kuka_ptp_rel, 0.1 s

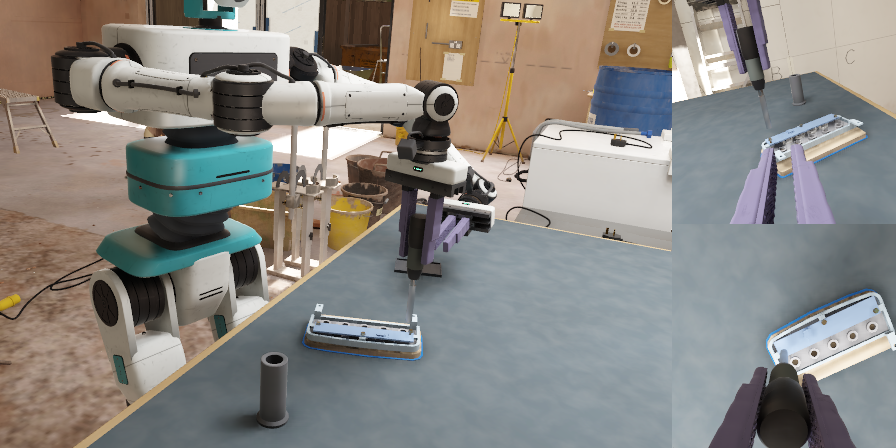R joints 89 -12 -88 50 -92 91 -28, 505 102 196, 0 0 -100, -100 -1 0, 34. L joints 51 70 -91 65 -2 80 -131, 424 329 132, 19 -96 -20, -98 -18 -5, 15. Torso joints 385. Base. Camera 1008 -716 566, -61 72 -33, 75 66 6

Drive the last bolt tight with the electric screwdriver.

R: PTP_REL {A1 -0.03, A2 -0.10, A3 -0.10, A4 -0.11, A5 -0.07, A6 0.01, A7 0.23}
R: GRIP(24.0)
